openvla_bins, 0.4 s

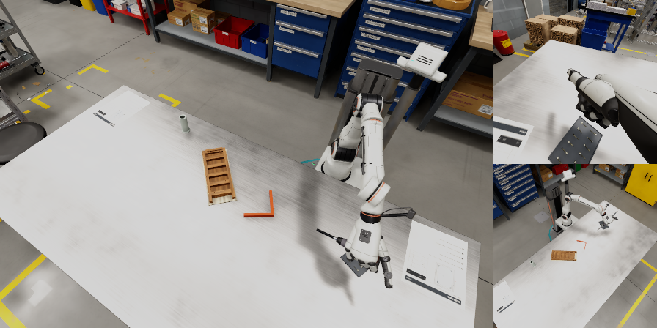R 465 364 982, 42 68 60, -56 71 -42, 0, tips 92 136 113, 31 59 95, 7 55 90, -17 53 79, -41 61 93. Base. Camera 1847, 0 -63 -78

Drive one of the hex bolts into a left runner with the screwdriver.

197 156 121 144 150 120 0 128 128 128 128 128 128 128 128 128 128 128 128 128 128 128 128 128 128
